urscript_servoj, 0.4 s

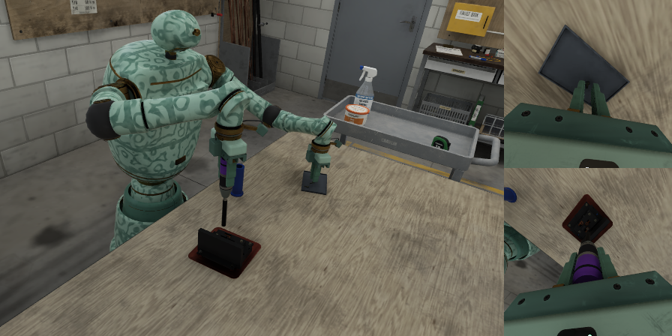R joints 122 45 -93 87 147 -126 25, 562 -275 261, 0 0 -100, 88 -48 0, 35. L joints 67 24 -38 72 97 -136 -56, 617 251 32, 0 0 -100, 74 -67 0, 13. Torso joints 217. Base. Camera 1030 -970 784, -43 75 -50, 84 53 9
servoj([2.1298, 0.7907, -1.6149, 1.5140, 2.5587, -2.2023, 0.4430]) # right
rq_move(174) # right
servoj([1.1655, 0.4148, -0.6554, 1.2540, 1.6859, -2.3775, -0.9796]) # left
rq_move(224) # left
set_torso([0.217])
set_base([0.000, 0.000, 0.0000])

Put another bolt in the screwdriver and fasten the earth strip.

servoj([2.1319, 0.7903, -1.6151, 1.5140, 2.5607, -2.2038, 0.4441]) # right
rq_move(186) # right
servoj([1.1740, 0.4304, -0.6854, 1.3178, 1.7704, -2.4337, -0.8778]) # left
set_base([0.000, 0.000, -0.0001])
